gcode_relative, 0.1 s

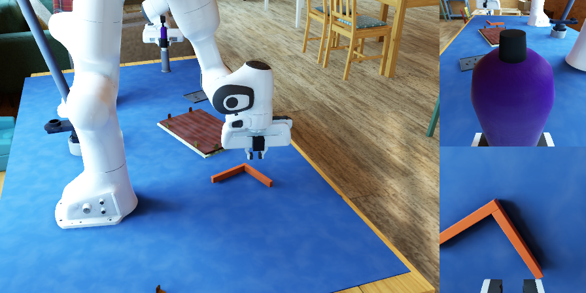R 490 -366 85, 1 3 -100, 98 -22 0, 18. L 425 694 140, -14 -95 -28, -99 14 4, 32. Camera 61 -1442 758, 25 84 -49, 96 -29 -2

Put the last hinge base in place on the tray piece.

T1 G91 G1 X-5.6 Y-23.5 Z0.6 A-0.1 B-0.1 C-1.6 S17.8
T2 G91 G1 X-0.1 Y0.1 Z0.0 A0.0 B0.0 C0.0 S0.0
